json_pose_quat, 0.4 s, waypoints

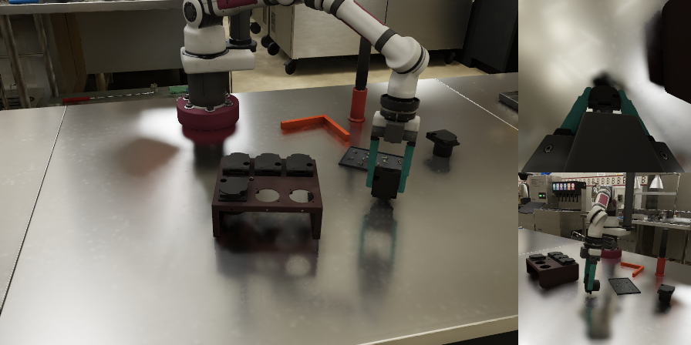R 491 286 46, 10 -6 -99, -52 -85 0, 50. Camera 1201 -133 531, -84 19 -51, 22 98 1
{"arm": {"position": [0.491, 0.286, 0.046], "rotation": [0.017, 0.961, -0.270, 0.057], "gripper": 0.050}}

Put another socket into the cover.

{"arm": {"position": [0.463, 0.266, 0.055], "rotation": [0.023, 0.941, -0.334, 0.057], "gripper": 0.040}}
